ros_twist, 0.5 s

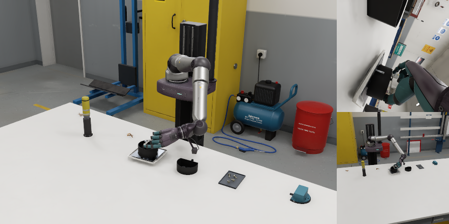R 645 268 76, 21 -93 -32, 98 19 8, 45, tips 15 6 124, 15 88 125, 6 43 74, -10 40 66, -21 39 60. Base. Camera 1854 1256 880, -74 -55 -38, -60 80 1

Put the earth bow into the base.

twist: {linear: {x: -0.010, y: 0.043, z: 0.033}, angular: {x: 0.00, y: 0.01, z: 0.00}}
gripper: {position: 0.046}
thumb: {thumb_x: -0.002, thumb_y: -0.011, thumb_z: 0.000}
index: {index_x: 0.000, index_y: 0.005, index_z: 0.000}
middle: {middle_x: 0.000, middle_y: 0.000, middle_z: 0.002}
ring: {ring_x: 0.000, ring_y: 0.000, ring_z: 0.001}
little: {little_x: 0.000, little_y: -0.001, little_z: 0.001}
cmd_vel: {linear: {x: 0.000, y: 0.000}, angular: {z: 0.000}}
